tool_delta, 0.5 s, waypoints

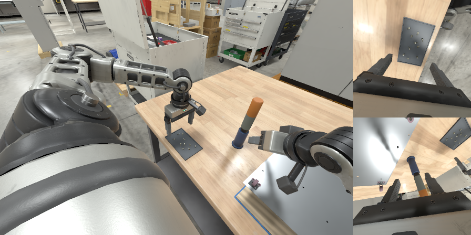R 260 344 261, 3 76 65, -97 -14 20, 65. L 14 427 409, 0 100 0, -80 0 -60, 100. Base. Head 54 43. Camera 510, 0 68 74, 100 0 0

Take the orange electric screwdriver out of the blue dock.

R485509553504495482505 L500500500500500500500 B500500500
